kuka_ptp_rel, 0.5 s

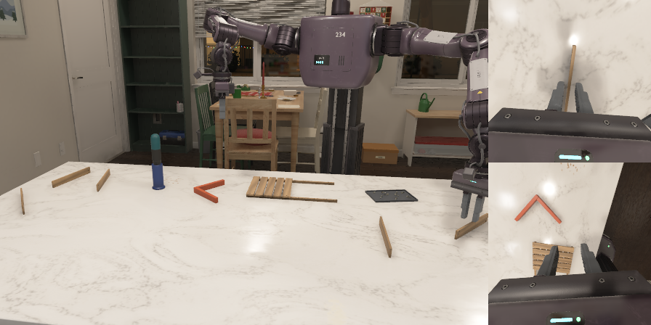R joints 119 56 -122 108 -77 12 13, 459 -287 1022, 0 0 -100, -82 -58 0, 38. L joints 85 64 -124 65 -53 14 -105, 454 541 813, 0 0 -100, -35 -94 0, 18. Torso joints 784. Base. Camera 1614 504 1273, -82 -49 -30, -52 86 0

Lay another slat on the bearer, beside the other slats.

R: PTP_REL {A1 0.02, A2 0.04, A3 0.00, A4 0.06, A5 -0.01, A6 -0.02, A7 0.02}
L: PTP_REL {A1 -4.31, A2 -2.83, A3 -0.03, A4 -4.66, A5 3.73, A6 2.30, A7 -0.98}
